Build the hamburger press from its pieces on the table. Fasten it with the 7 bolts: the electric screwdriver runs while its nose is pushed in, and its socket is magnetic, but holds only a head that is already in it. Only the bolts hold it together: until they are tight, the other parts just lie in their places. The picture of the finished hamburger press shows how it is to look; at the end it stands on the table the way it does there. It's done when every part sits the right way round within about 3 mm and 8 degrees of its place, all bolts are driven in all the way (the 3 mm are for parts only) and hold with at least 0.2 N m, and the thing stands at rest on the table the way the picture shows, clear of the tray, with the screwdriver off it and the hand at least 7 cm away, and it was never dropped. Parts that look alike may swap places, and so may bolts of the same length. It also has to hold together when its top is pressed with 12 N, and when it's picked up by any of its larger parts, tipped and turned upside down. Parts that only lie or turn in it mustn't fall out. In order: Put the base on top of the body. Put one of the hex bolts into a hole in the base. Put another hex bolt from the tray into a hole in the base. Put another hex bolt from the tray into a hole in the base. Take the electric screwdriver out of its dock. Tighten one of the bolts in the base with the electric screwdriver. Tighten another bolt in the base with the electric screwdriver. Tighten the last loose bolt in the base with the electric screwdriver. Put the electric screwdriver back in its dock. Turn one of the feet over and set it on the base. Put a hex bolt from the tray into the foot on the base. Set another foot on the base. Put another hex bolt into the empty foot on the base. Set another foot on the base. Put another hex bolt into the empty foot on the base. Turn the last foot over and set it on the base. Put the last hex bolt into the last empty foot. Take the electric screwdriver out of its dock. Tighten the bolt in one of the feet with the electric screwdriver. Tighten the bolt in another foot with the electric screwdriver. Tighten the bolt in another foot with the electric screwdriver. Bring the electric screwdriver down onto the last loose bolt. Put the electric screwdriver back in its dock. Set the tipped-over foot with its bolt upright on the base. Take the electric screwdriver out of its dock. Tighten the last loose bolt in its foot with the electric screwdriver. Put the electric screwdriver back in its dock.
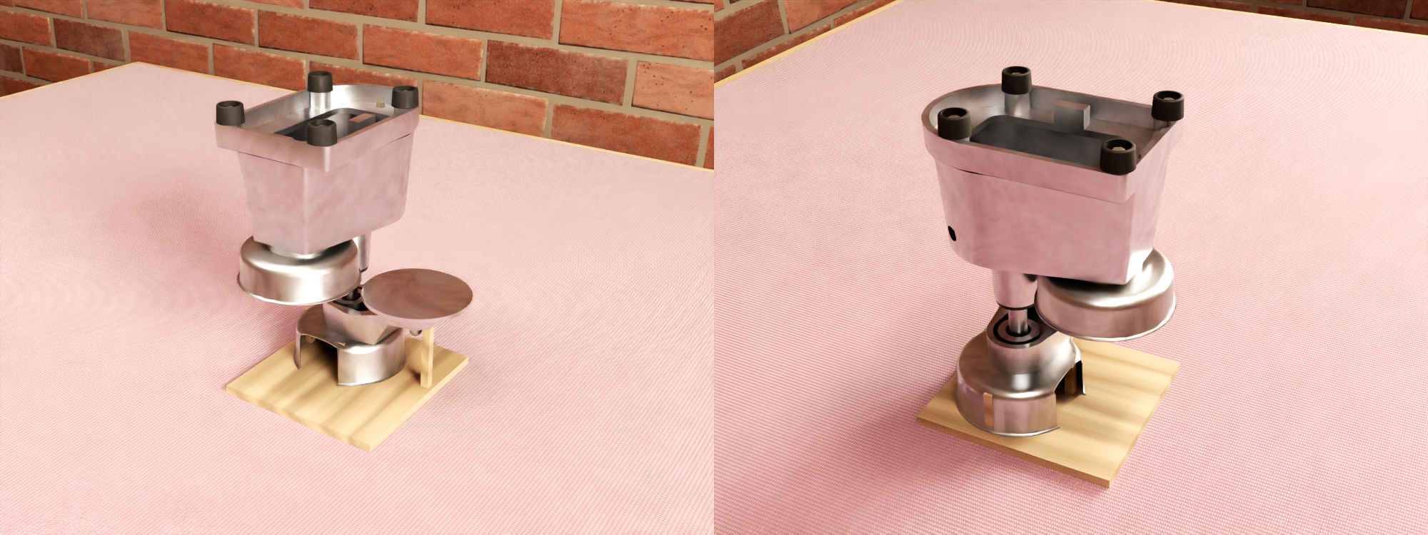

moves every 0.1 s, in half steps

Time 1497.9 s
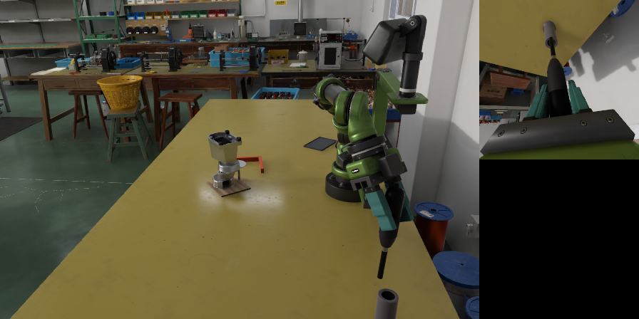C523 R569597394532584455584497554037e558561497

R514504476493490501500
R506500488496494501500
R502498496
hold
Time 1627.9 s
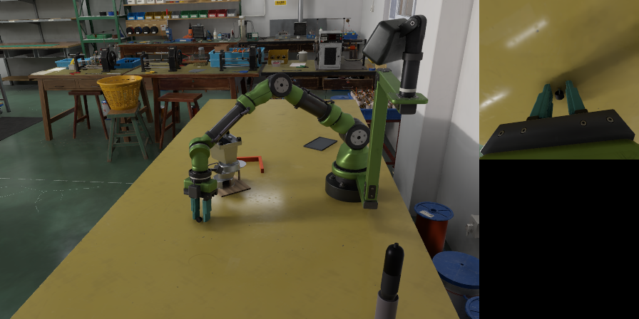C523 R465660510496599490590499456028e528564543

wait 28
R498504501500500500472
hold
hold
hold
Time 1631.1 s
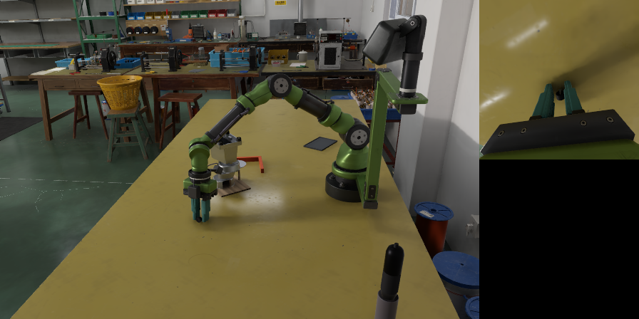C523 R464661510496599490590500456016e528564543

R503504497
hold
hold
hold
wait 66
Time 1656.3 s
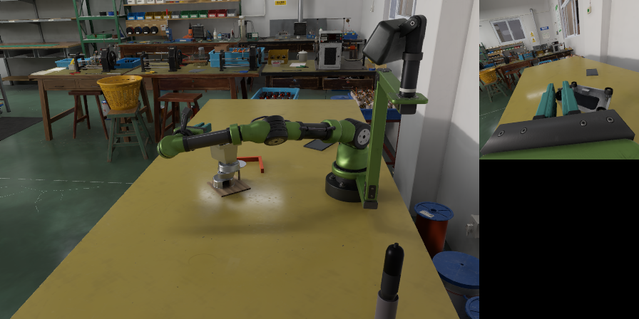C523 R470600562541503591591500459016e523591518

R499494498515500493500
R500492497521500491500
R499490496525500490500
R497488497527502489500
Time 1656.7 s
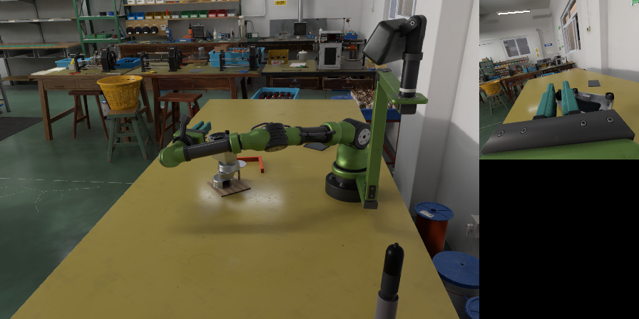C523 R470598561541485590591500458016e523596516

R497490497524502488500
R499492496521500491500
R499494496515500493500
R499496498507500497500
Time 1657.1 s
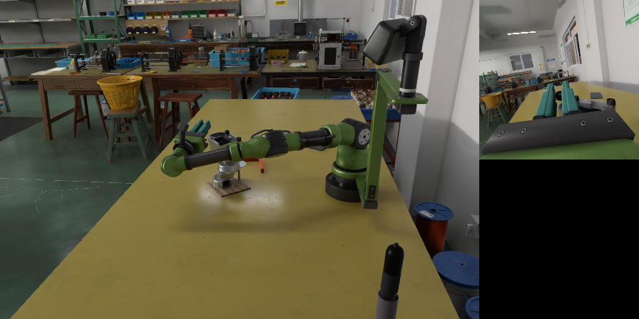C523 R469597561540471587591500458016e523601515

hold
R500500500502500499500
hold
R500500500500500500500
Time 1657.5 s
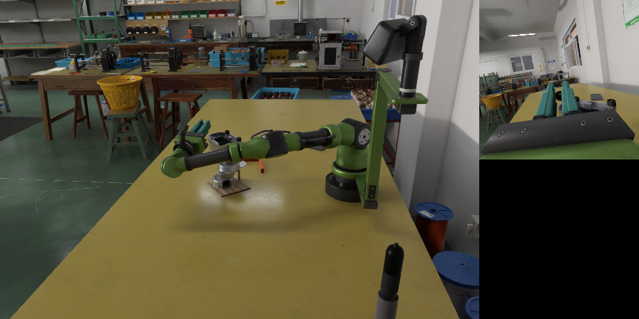C523 R469597561540469586591500458016e523602515

R500500500e504514492
hold
hold
hold
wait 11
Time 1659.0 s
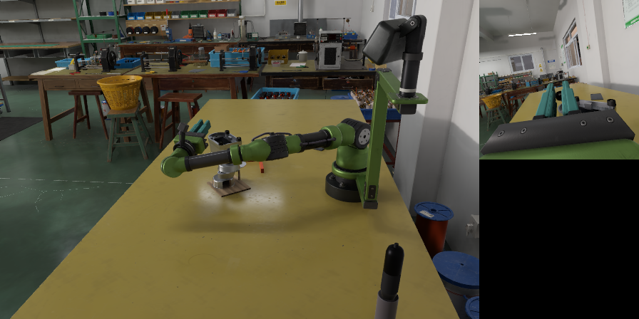C523 R469597561540469586591500458016e523603514

hold
hold
hold
hold
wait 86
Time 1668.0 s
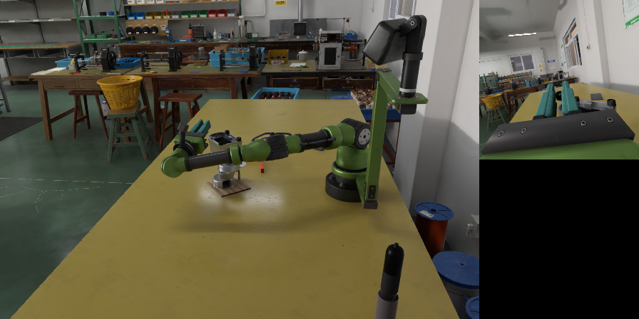C523 R469597561540469586591500458016e523603514

hold
hold
hold
hold
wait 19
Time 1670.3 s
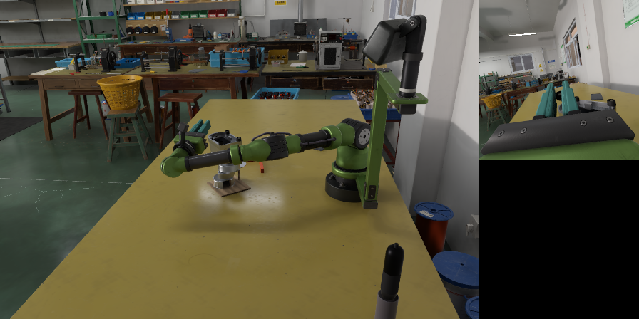C523 R469597561540469586591500458016e523603514

R501500502498500501500
R501502504496500501500
R502504509491500505500
R505506516483500508500
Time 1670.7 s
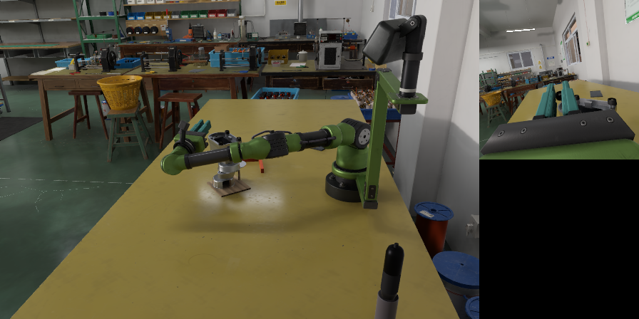C523 R470597562541475588591500458016e523602514

R509508521478500510500
R509510524475500510500
R509512524473498511500
R508512522476498512500
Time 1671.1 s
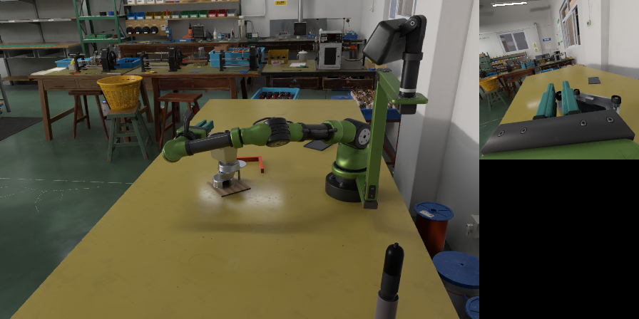C523 R472600567541496591591500459016e525592515

R507514518480500511500
R504516512487500506500
R502518506493500503500
R500516503
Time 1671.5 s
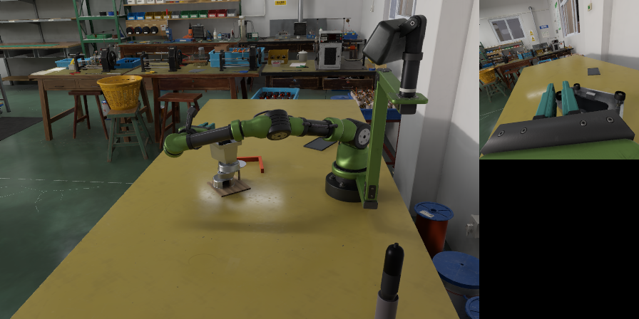C523 R472603570542505591591500458016e525587516

R500514500
R500508500
R500504500
R500502500
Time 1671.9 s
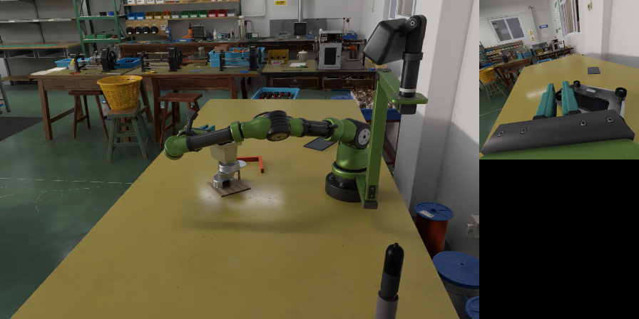C523 R472605570542505591591500458016e525587516

hold
hold
hold
Re501516486
hold
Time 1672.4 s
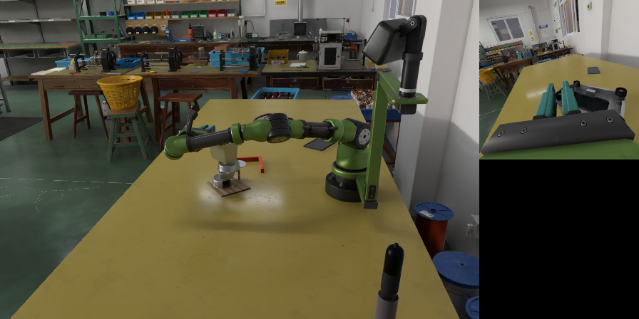C523 R472605570542505591591500458016e525589515

hold
hold
hold
hold
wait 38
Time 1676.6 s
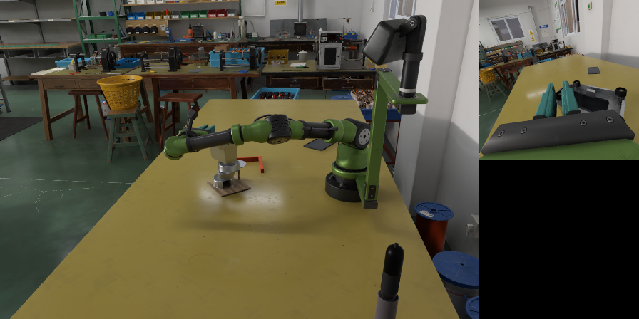C523 R472605570542505591591500458016e525589514

hold
hold
hold
hold
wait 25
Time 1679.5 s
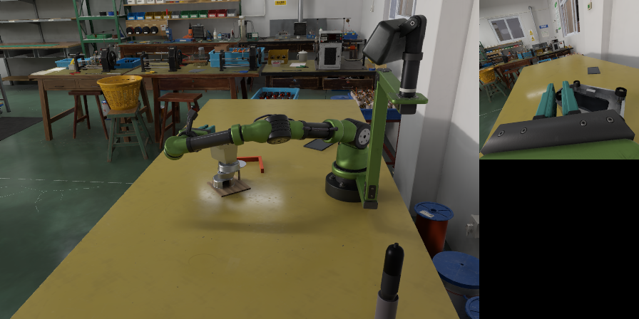C523 R472605570542505591591500458016e525589514

hold
hold
hold
hold
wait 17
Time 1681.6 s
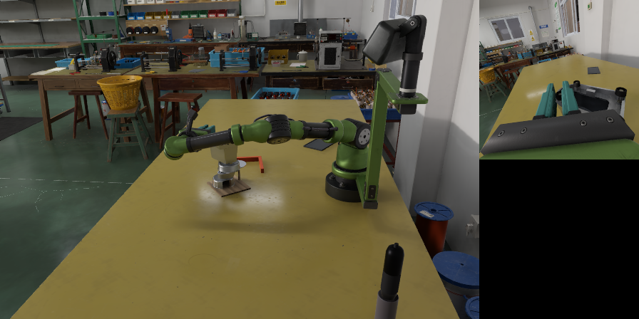C523 R472605570542505591591500458016e525589514

hold
hold
hold
hold
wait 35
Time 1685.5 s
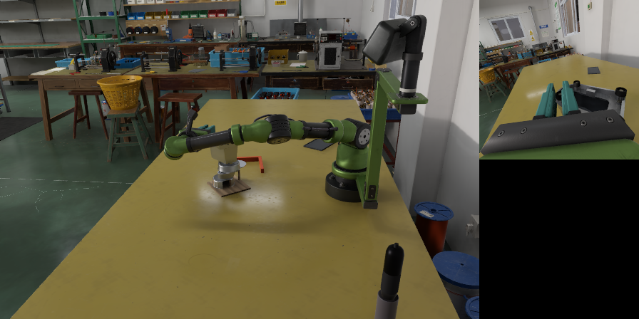C523 R472605570542505591591500458016e525589514

hold
hold
hold
hold
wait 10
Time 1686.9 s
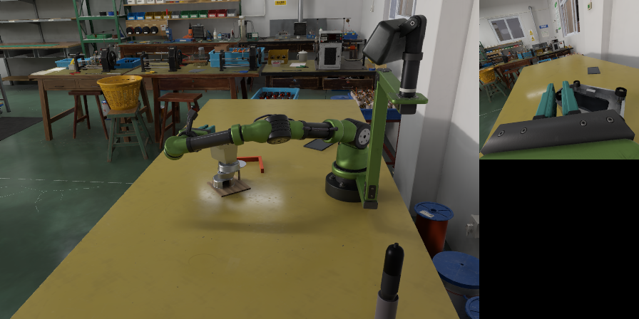C523 R472605570542505591591500458016e525589514

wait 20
R500502500
R500504500
R500504500
R500504500
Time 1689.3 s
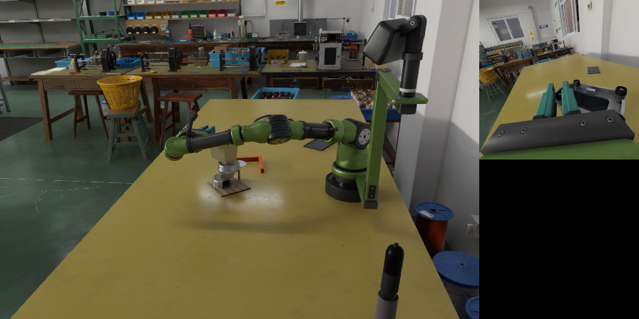C523 R472606570542505591591500458016e525590514

R500504500
R500504500
R500504500
hold
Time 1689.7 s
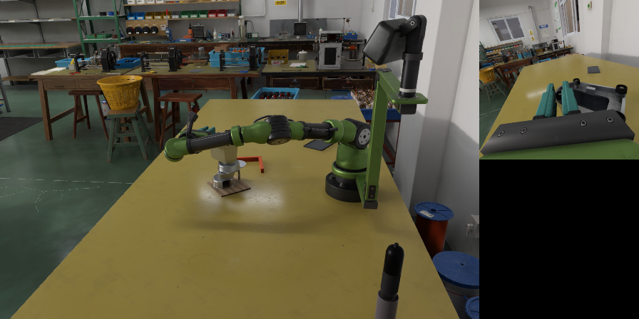C523 R472607570542505591591500458016e525590514

hold
hold
hold
hold
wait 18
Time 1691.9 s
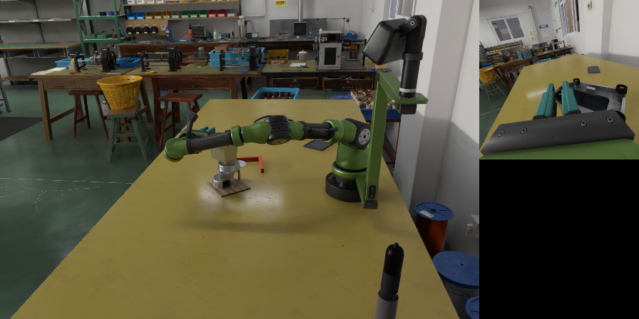C523 R472607570542505591591500458016e525590514

hold
hold
hold
hold
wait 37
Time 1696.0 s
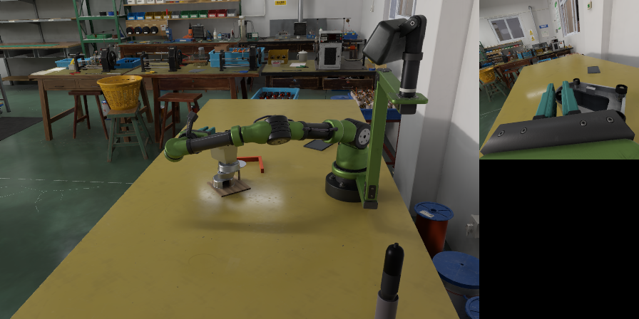C523 R472607570542505591591500458016e525590514

hold
hold
hold
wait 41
R500502500
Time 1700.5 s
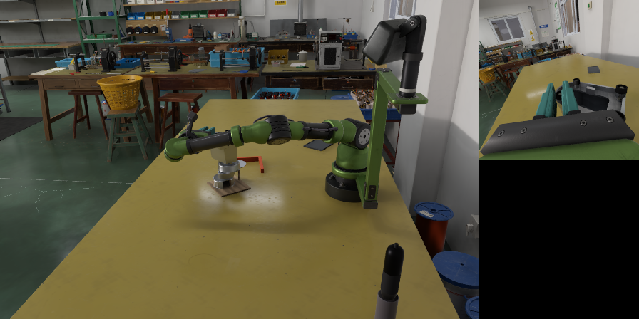C523 R472607570542505591591500458016e525590514

R500504500
R500504500
R500504500
R500506500
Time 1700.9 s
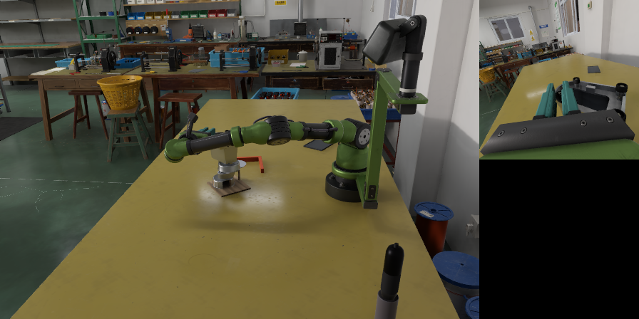C523 R472607570542505591591500458016e525590514

hold
R500504500
R500502500
hold
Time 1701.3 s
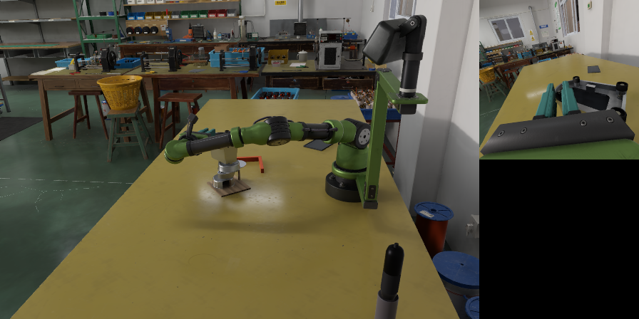C523 R472608570542505591591500458016e525591514

hold
hold
hold
hold
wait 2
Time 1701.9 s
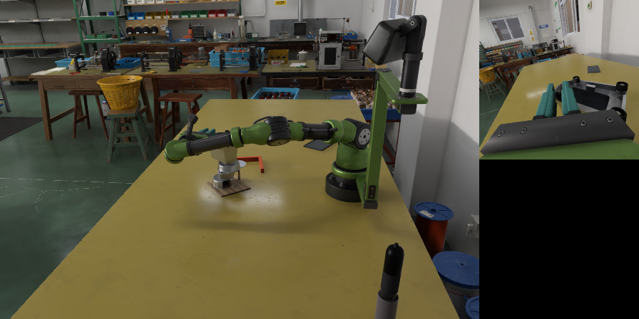C523 R472608570542505591591500458016e525591514

hold
hold
hold
hold
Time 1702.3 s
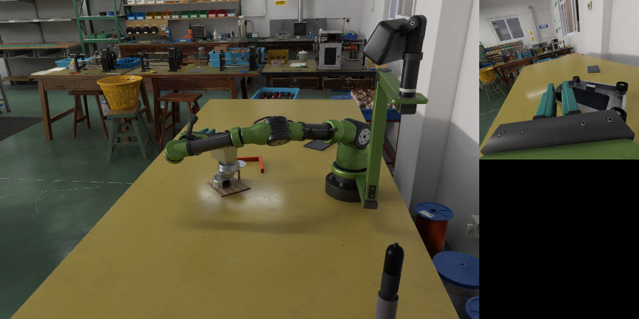C523 R472608570542505591591500458016e525591514

hold
hold
hold
hold
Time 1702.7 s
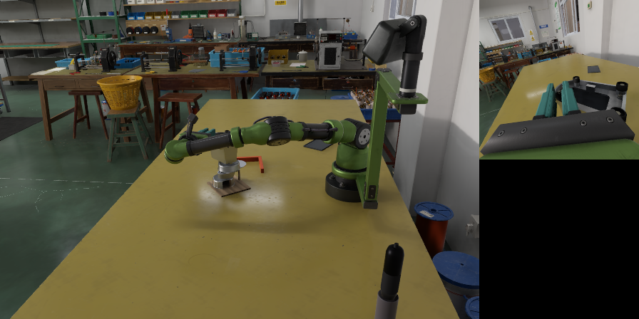C523 R472608570542505591591500458016e525591514

hold
hold
hold
hold
hold
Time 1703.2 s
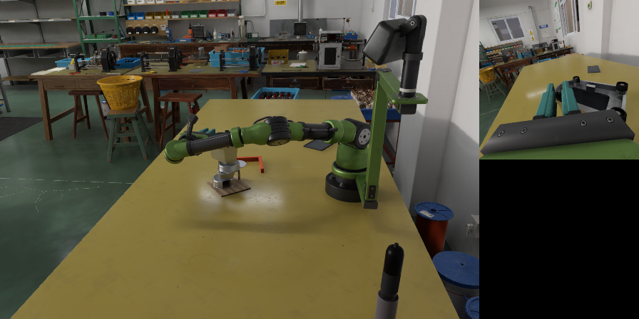C523 R472608570542505591591500458016e525591514

hold
hold
hold
hold
hold
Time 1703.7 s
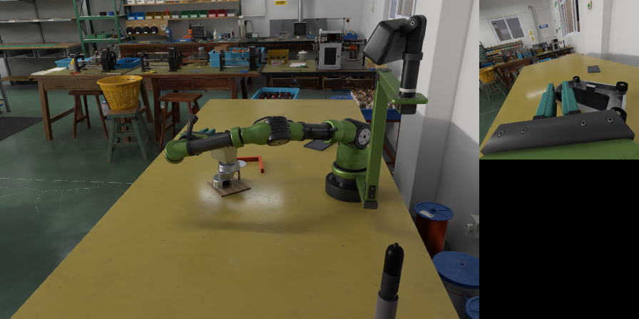C523 R472608570542505591591500458016e525591514

hold
hold
R500502500
hold
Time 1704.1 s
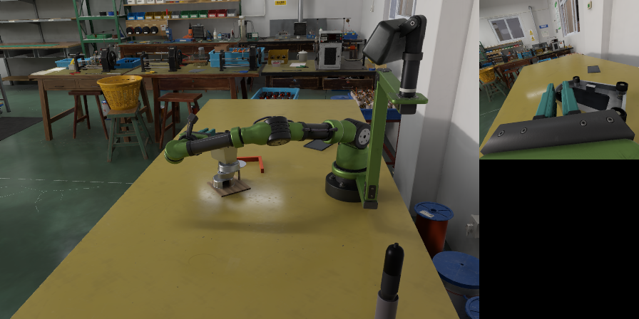C523 R472608570542505591591500458016e525591514

hold
hold
hold
hold
hold
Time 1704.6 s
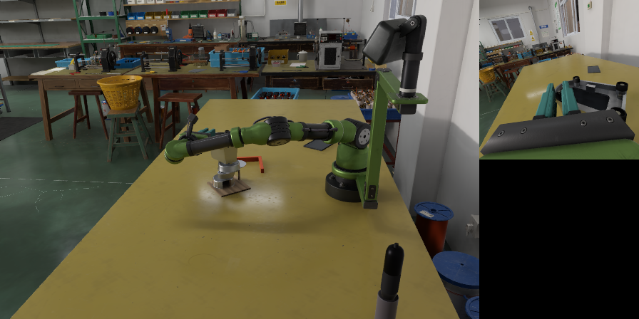C523 R472608570542505591591500458016e525591514

Re501508494
hold
hold
hold
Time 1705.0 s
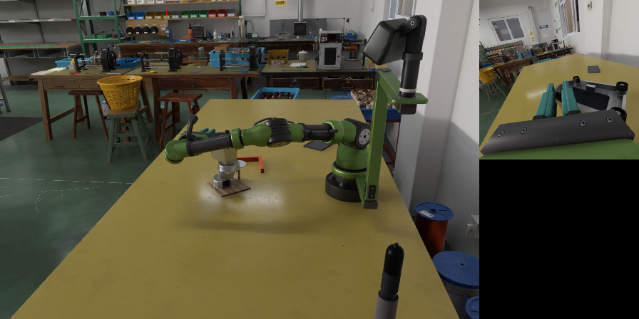C523 R472608570542505591591500458016e525592513

hold
hold
hold
hold
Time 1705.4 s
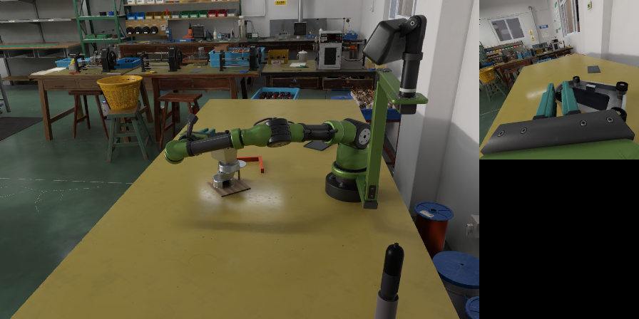C523 R472608570542505591591500458016e525592513

hold
hold
hold
hold
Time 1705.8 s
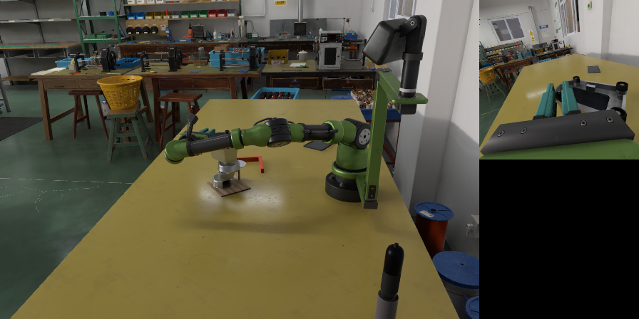C523 R472608570542505591591500458016e525592513

hold
hold
hold
hold
hold
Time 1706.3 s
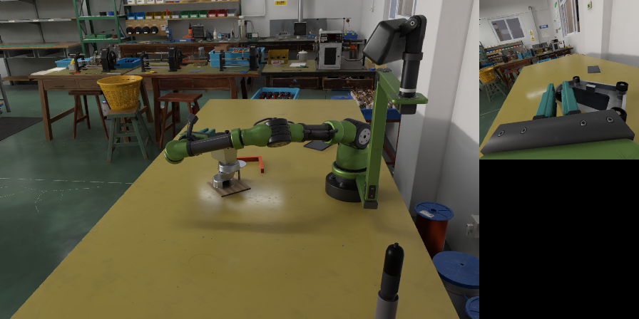C523 R472608570542505591591500458016e525592513

hold
hold
hold
hold
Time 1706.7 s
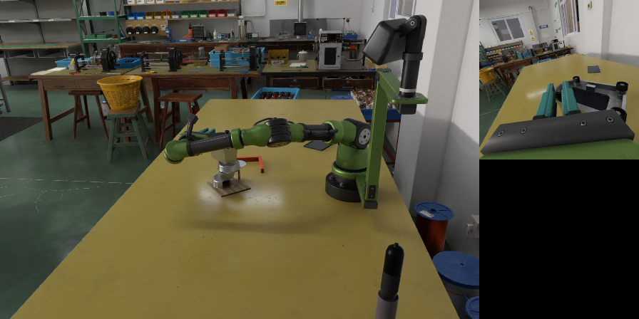C523 R472608570542505591591500458016e525592513

hold
hold
hold
hold
hold
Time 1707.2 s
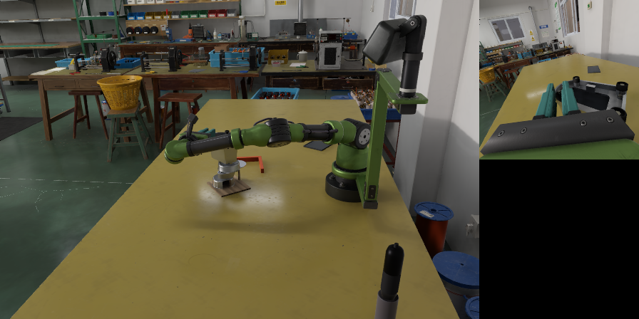C523 R472608570542505591591500458016e525592513

hold
hold
hold
hold
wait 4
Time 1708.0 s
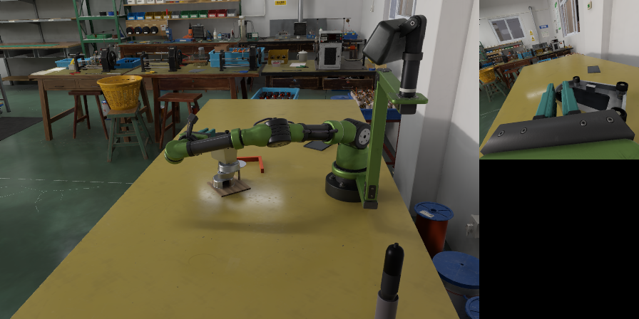C523 R472608570542505591591500458016e525592513

hold
hold
hold
hold
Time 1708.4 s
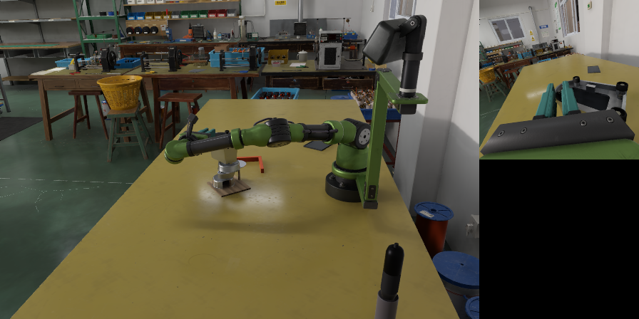C523 R472608570542505591591500458016e525592513

hold
hold
hold
hold
